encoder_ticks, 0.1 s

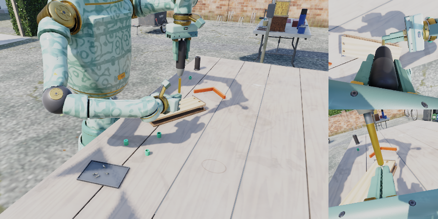R joints 39 40 -55 91 147 -48 100, 474 -57 149, 14 98 -16, 99 -14 0, 1. L joints 106 2 -87 76 137 -117 79, 476 -48 317, -1 0 -100, -58 -82 1, 36. Torso joints 329. Base. Camera 813 -886 577, -38 79 -48, 90 44 0
2495,2506,1418,3080,3721,1499,3190,1,3252,2067,1058,2912,3608,716,2944,36,329,0,0,2048

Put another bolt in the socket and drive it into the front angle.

2458,2480,1466,3057,3750,1459,3165,0,3243,2068,1056,2918,3593,724,2944,26,330,0,0,2048
